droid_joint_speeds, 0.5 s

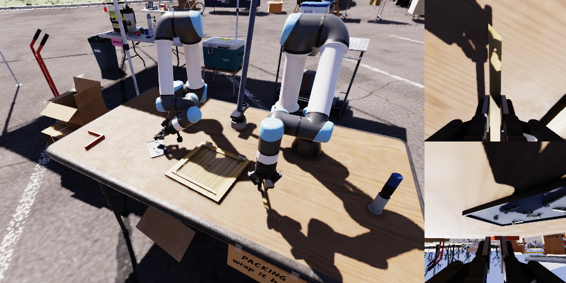R joints 27 14 143 142 144 -73, 371 -333 54, 23 -78 -58, 96 28 1, 12. L joints -3 5 126 131 90 -155, 501 311 90, 0 1 -100, 46 -89 -1, 13. Camera 1122 431 773, -70 -39 -60, -47 88 -3

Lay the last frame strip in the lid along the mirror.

[0.00, 0.08, 0.00, 0.07, 0.01, 0.00, 0.86, 0.52, 0.12, -0.15, -0.03, -0.01, -0.30, 0.92]
